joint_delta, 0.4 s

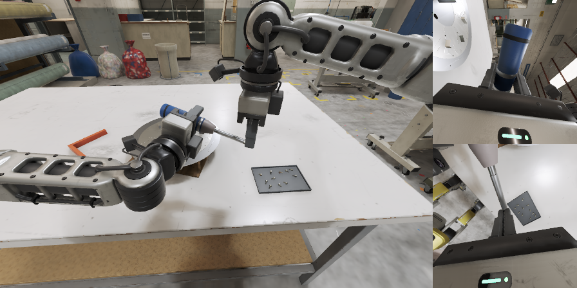R joints 101 31 -82 100 -78 102 3, 420 -102 171, -1 0 -100, 93 -38 0, 2. L joints 81 35 -97 129 -15 -74 -9, 490 15 194, 93 -36 0, -9 -23 97, 34. Torso joints 272. Base. Head -4 38. Camera 126 -6 397, 78 -6 -62, -7 -100 0

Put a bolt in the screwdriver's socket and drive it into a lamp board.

R499504503506499493501499 L499495499501500498498466 B500500500
